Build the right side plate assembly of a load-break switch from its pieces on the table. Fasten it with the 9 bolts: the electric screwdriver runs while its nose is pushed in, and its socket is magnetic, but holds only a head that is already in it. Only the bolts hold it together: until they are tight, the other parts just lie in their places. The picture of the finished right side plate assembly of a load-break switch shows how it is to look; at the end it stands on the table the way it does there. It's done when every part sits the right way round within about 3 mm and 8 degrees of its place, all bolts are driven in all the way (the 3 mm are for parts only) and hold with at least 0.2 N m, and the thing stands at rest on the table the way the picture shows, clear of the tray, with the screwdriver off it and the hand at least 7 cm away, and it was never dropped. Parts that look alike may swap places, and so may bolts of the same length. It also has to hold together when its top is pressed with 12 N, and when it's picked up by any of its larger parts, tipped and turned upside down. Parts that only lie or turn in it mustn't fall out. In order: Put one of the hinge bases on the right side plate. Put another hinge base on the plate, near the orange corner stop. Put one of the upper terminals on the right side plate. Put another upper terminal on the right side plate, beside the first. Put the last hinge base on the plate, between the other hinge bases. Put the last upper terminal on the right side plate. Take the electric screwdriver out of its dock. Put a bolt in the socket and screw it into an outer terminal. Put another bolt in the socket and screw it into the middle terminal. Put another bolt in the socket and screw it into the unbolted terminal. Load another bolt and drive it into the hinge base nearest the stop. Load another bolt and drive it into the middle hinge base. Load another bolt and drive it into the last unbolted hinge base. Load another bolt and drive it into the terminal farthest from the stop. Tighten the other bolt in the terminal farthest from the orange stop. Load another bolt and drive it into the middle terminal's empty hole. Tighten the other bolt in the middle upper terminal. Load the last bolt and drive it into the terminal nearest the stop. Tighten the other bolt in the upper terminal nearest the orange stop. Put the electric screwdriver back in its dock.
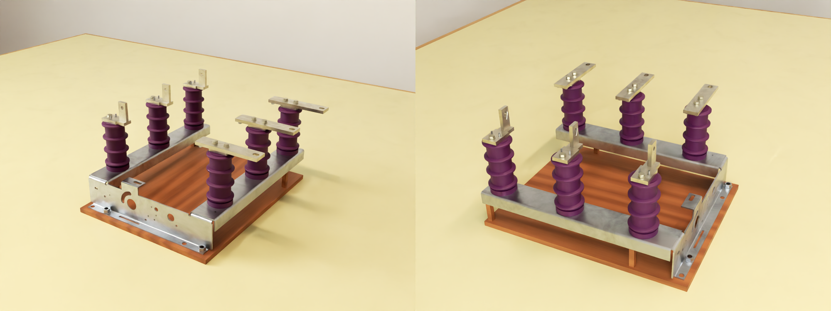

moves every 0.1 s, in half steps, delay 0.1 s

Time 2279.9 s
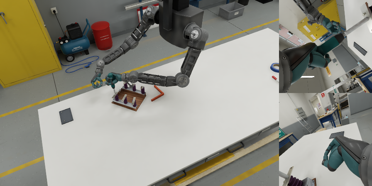C546 R387803565542555428413503451000t518539606i519551608m506543570r490540562e457761667 L411761535417505444556497417000t536437603i520464569m506465569r491468563e553764535

hold
hold
hold
Lm499488492
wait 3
L502510500
Lm500488491e499460438
L502512500
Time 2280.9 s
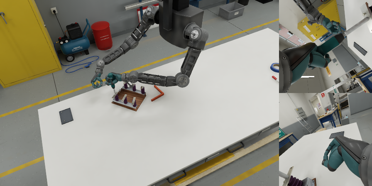C546 R387803565542555428413503451000t518539606i519551608m506543570r490540562e457761667 L411761535417505444556497417000t536437603i520464569m505465569r491468563e553764535

hold
hold
hold
L504508501r500492490
L504506501
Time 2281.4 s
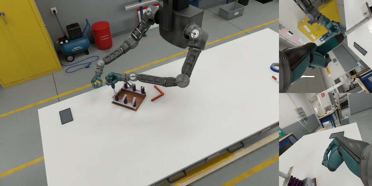C546 R387803565542555428413503451000t518539606i519551608m506543570r490540562e457761667 L411761535417506444556497417000t536437603i520464569m505465569r491467563e552758526

L505502503
L505500503
L504500501498498500500i501491489
L504500501498496500500
L504500501500496500500
